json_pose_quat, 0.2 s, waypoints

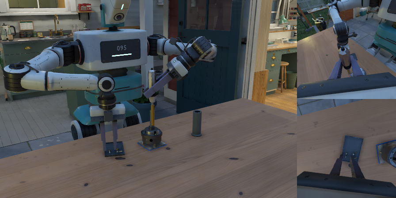R 378 -187 32, 0 0 -100, 36 93 0, 30. L 445 -50 244, -39 -66 -65, -86 51 0, 30. Base. Camera 1305 -592 540, -81 51 -30, 54 84 -1
{"right": {"position": [0.378, -0.187, 0.032], "rotation": [0.000, 0.184, 0.983, 0.001], "gripper": 0.030}, "left": {"position": [0.445, -0.050, 0.244], "rotation": [0.366, 0.451, -0.787, 0.209], "gripper": 0.030}, "base": [0.000, 0.000, 0.000]}

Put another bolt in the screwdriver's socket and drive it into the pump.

{"right": {"position": [0.377, -0.187, 0.030], "rotation": [0.000, 0.196, 0.981, 0.001], "gripper": 0.025}, "left": {"position": [0.445, -0.050, 0.245], "gripper": 0.000}}
